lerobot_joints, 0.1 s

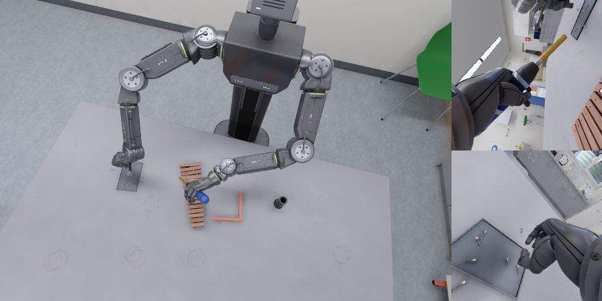R joints 75 53 -117 69 54 -63 122, 517 -502 49, 0 0 -100, 14 -99 0, 4, tips 15 28 90, 15 52 92, 6 36 62, -8 34 55, -18 33 50. L joints 54 11 -86 77 -30 -28 52, 598 -129 156, 77 -15 -62, -22 85 -48, 0, tips 14 -48 100, 19 -59 104, 4 -33 102, -10 -49 102, -23 -48 90. Torso joints 779. Base. Camera 773 11 1137, -40 -6 -92, -25 97 5
{"right_j1.pos": 74.5, "right_j2.pos": 53.4, "right_j3.pos": -116.9, "right_j4.pos": 69.0, "right_j5.pos": 53.8, "right_j6.pos": -63.1, "right_j7.pos": 121.8, "right_grip.pos": 5, "right_thumb_x.pos": 14.6, "right_thumb_y.pos": 27.6, "right_thumb_z.pos": 90.2, "right_index_x.pos": 15.2, "right_index_y.pos": 51.5, "right_index_z.pos": 91.9, "right_middle_x.pos": 5.6, "right_middle_y.pos": 36.4, "right_middle_z.pos": 62.4, "right_ring_x.pos": -8.3, "right_ring_y.pos": 33.7, "right_ring_z.pos": 55.1, "right_little_x.pos": -18.2, "right_little_y.pos": 33.1, "right_little_z.pos": 49.7, "left_j1.pos": 53.9, "left_j2.pos": 11.0, "left_j3.pos": -86.4, "left_j4.pos": 77.4, "left_j5.pos": -29.6, "left_j6.pos": -28.1, "left_j7.pos": 51.7, "left_grip.pos": 0, "left_thumb_x.pos": 13.8, "left_thumb_y.pos": -47.6, "left_thumb_z.pos": 100.5, "left_index_x.pos": 18.6, "left_index_y.pos": -58.7, "left_index_z.pos": 103.6, "left_middle_x.pos": 3.6, "left_middle_y.pos": -33.5, "left_middle_z.pos": 102.4, "left_ring_x.pos": -10.3, "left_ring_y.pos": -49.0, "left_ring_z.pos": 102.4, "left_little_x.pos": -23.1, "left_little_y.pos": -47.6, "left_little_z.pos": 90.4, "t1.pos": 778.9, "forward.pos": 0.0, "left.pos": 0.0, "turn_left.pos": 0.0}

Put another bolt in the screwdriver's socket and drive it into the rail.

{"right_j1.pos": 74.5, "right_j2.pos": 53.6, "right_j3.pos": -116.9, "right_j4.pos": 69.1, "right_j5.pos": 53.8, "right_j6.pos": -63.0, "right_j7.pos": 121.7, "right_grip.pos": 5, "right_thumb_x.pos": 14.7, "right_thumb_y.pos": 27.5, "right_thumb_z.pos": 90.2, "right_index_x.pos": 15.2, "right_index_y.pos": 51.6, "right_index_z.pos": 91.9, "right_middle_x.pos": 5.6, "right_middle_y.pos": 36.4, "right_middle_z.pos": 62.5, "right_ring_x.pos": -8.3, "right_ring_y.pos": 33.8, "right_ring_z.pos": 55.3, "right_little_x.pos": -18.1, "right_little_y.pos": 33.1, "right_little_z.pos": 49.8, "left_j1.pos": 54.1, "left_j2.pos": 11.0, "left_j3.pos": -86.7, "left_j4.pos": 77.7, "left_j5.pos": -29.0, "left_j6.pos": -28.5, "left_j7.pos": 51.4, "left_grip.pos": 0, "left_thumb_x.pos": 13.3, "left_thumb_y.pos": -59.6, "left_thumb_z.pos": 94.4, "left_index_x.pos": 18.8, "left_index_y.pos": -56.5, "left_index_z.pos": 103.5, "left_middle_x.pos": 5.0, "left_middle_y.pos": -29.3, "left_middle_z.pos": 100.2, "left_ring_x.pos": -10.3, "left_ring_y.pos": -49.0, "left_ring_z.pos": 102.4, "left_little_x.pos": -23.7, "left_little_y.pos": -47.2, "left_little_z.pos": 90.4, "t1.pos": 779.0, "forward.pos": 3.1, "left.pos": 9.1, "turn_left.pos": -0.7}
